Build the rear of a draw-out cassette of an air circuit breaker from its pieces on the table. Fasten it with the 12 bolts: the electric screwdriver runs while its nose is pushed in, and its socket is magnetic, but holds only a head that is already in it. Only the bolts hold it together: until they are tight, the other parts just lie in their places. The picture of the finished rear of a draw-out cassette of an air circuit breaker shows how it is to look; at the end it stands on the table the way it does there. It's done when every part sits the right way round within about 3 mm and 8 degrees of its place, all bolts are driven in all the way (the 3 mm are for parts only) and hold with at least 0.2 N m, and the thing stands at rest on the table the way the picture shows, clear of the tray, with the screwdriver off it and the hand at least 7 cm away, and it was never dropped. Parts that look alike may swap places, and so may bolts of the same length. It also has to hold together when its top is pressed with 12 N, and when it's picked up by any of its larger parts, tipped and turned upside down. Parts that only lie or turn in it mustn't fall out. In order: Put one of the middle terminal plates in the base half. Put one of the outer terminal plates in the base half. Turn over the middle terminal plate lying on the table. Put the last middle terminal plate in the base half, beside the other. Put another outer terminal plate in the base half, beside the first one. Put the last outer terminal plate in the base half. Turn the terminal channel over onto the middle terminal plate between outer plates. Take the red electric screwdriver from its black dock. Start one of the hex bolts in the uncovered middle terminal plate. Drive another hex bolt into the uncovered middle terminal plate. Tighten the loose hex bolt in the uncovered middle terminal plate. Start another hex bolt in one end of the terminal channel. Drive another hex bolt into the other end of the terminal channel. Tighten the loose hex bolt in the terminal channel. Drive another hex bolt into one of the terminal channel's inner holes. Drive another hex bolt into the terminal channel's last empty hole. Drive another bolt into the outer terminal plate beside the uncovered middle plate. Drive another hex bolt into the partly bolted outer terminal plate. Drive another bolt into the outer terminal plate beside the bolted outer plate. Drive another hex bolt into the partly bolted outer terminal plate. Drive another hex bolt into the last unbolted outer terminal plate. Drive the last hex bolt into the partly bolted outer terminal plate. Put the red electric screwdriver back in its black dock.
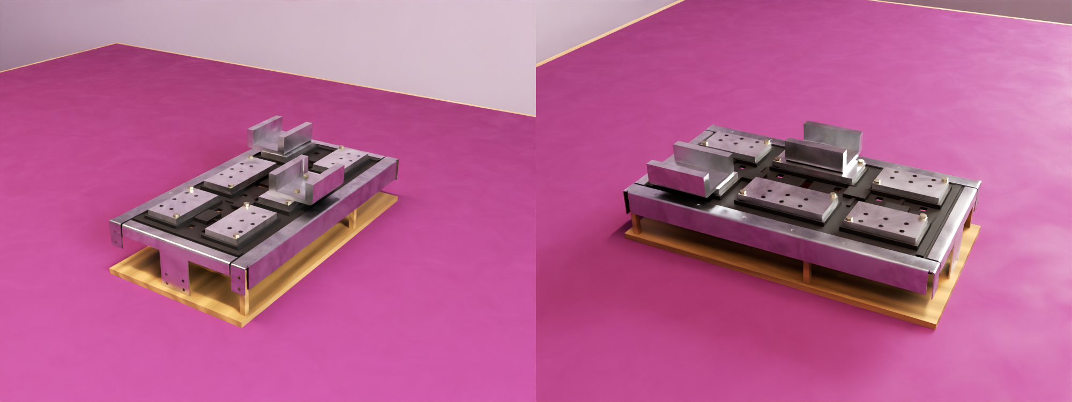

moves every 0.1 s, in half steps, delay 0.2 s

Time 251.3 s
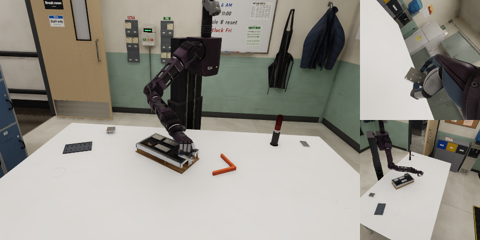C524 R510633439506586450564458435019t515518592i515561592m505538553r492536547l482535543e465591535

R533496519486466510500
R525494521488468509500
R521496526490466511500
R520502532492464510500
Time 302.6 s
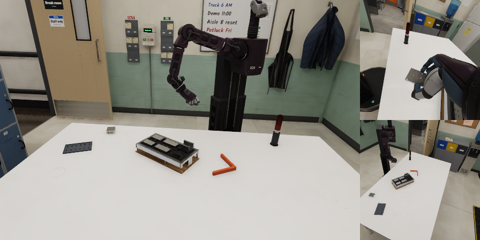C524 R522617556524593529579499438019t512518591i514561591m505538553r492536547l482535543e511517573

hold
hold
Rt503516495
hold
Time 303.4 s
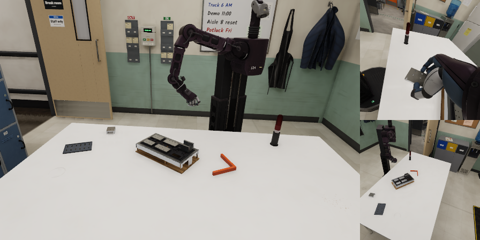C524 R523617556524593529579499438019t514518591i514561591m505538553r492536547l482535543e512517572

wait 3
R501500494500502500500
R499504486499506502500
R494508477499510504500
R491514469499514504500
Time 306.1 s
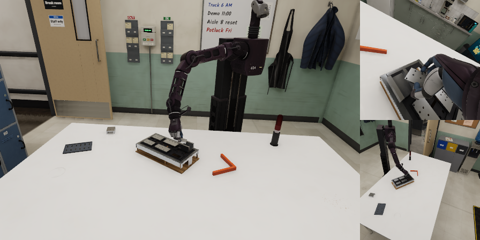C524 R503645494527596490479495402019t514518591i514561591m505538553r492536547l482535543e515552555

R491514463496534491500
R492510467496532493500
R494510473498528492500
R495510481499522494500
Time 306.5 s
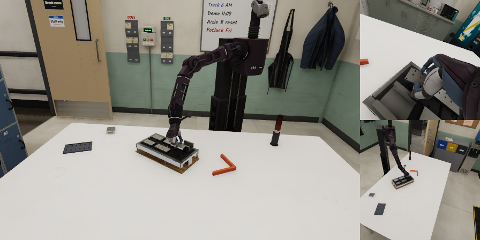C524 R500648486529594480455495411019t514518591i514561591m505538553r492536547l482535543e518558552

R499514486497514497500
R500518492498508499500
R501518498500504500500
R500516502
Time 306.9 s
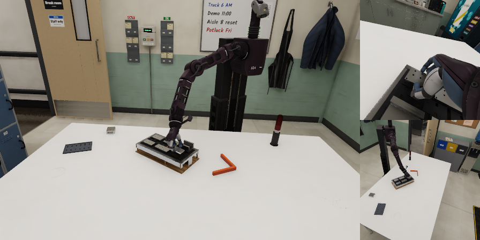C524 R498651481530592474441497419019t514518591i514561591m505538553r492536547l482535543e521563550

R503510503
hold
Rt500516494
hold
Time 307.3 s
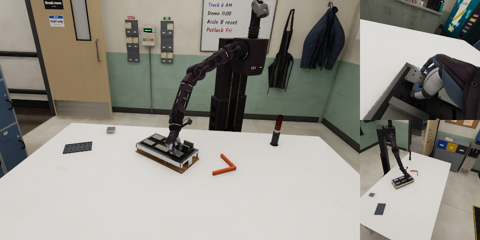C524 R498655480530592474440497420019t514518591i514561591m505538553r492536547l482535543e524567549

hold
hold
Rt502516494
hold
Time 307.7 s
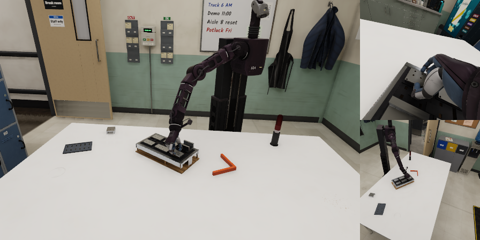C524 R498655480530592474440497420019t513518591i514561591m505538553r492536547l482535543e524568549

hold
hold
hold
hold
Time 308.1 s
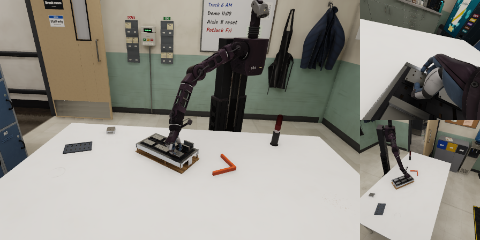C524 R498655480530592474440497420019t513518591i514561591m505538553r492536547l482535543e524568549

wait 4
Rt502515494i503486494
Rt501513495i502488495
R502498501498500499500t501511496i502489496
R503500503497502495500t501510496i501490496
R503502505496502493500
R505502503496500493500t500509497i501491497
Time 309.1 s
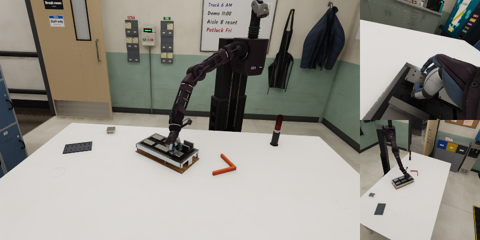C524 R498655480531591473440497420019t513518591i514561591m505538553r492536547l482535543e524568549

R504502501496500493500
Rt501508497
R504498501499502496500
R505498503i501492497
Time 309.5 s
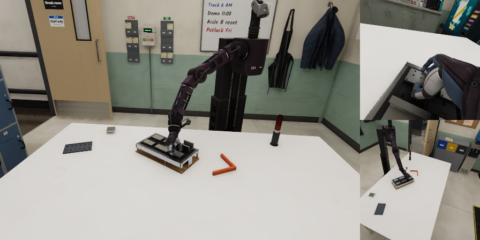C524 R498656480535589471439498421019t513518591i514561592m505538553r492536547l482535543e525571549

hold
hold
hold
hold
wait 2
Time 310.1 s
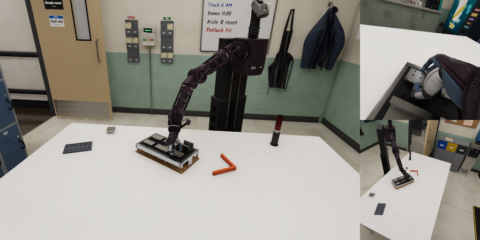C524 R498656480536588470438499421019t513517591i514561592m505538553r492536547l482535543e525571549

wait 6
Rt500508498
R502498501498498500500
hold
R503500503
hold
hold
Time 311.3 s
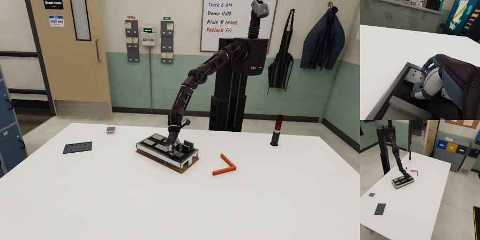C524 R498656480536588470439498421019t513518591i514561592m505538553r492536547l482535543e526572549

R500498502
R502500501
R502500501
R502500501
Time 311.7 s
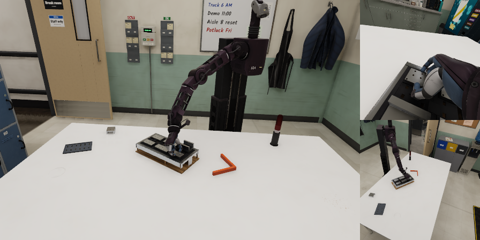C524 R498657480536588470439498421019t513518591i514561591m505538553r492536547l482535543e526573549

R502500501
R502496501
R502496501
hold
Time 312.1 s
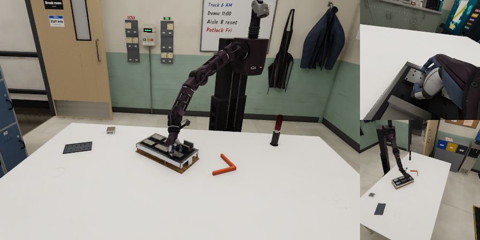C524 R498657480536588470439498421019t513517591i514561591m505538553r492536547l482535543e527574549

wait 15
Rt501508497
hold
R504496501
R505494503
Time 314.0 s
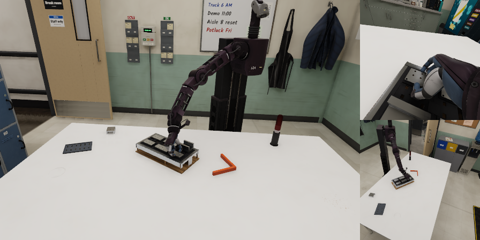C524 R498657480536588470439498421019t513517591i514561591m505538553r492536547l482535543e527573549

R505492503
hold
hold
hold
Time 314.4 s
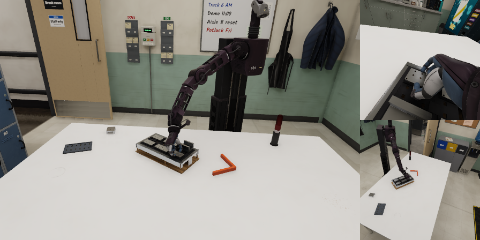C524 R498657480536588470439498421019t513517591i514561591m505538553r492536547l482535543e526572549

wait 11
R505496503
R505496505
hold
R503500505
